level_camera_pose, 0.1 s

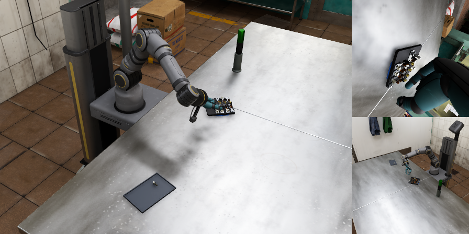R 179 873 1203, 87 47 11, -27 29 92, 10, tips 12 24 104, 13 55 105, 6 37 62. Base. Camera 949, 1 61 79, 100 -1 0
R545718551587547511473529592010t500500500i500500500m500500500 B500500500

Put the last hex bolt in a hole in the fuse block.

R535718537584552512457554572010m500500499
